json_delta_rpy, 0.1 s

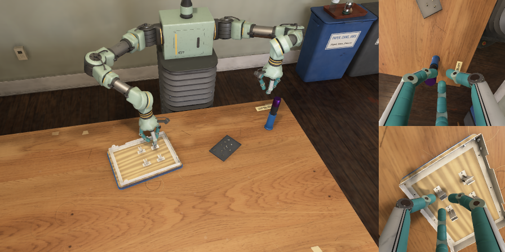R 528 -259 78, 13 11 -99, 68 -73 1, 30, tips 0 -23 146, 20 12 146, -20 11 147. L 465 321 260, 0 0 -100, -73 -68 0, 20, tips 0 18 146, 16 -9 147, -15 -9 147. Base. Camera 1466 -283 1165, -67 15 -73, 20 98 2

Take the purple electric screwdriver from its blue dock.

{"right": {"position": {"x": 0.2, "y": 0.5, "z": 5.4}}}
